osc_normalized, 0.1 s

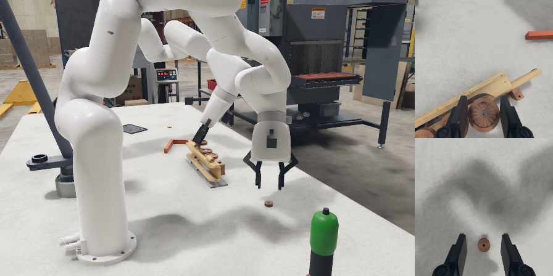R 478 -294 834, -25 -43 -87, -86 50 0, 44. L 415 57 870, -45 24 -86, 48 88 -1, 42. Camera 37 -1019 1201, 34 90 -29, 94 -35 -1

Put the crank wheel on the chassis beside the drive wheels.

[0.000, 0.000, 0.000, 0.000, 0.000, 0.000, 0.00, 0.006, -0.002, -0.025, 0.000, 0.000, 0.000, 0.17]
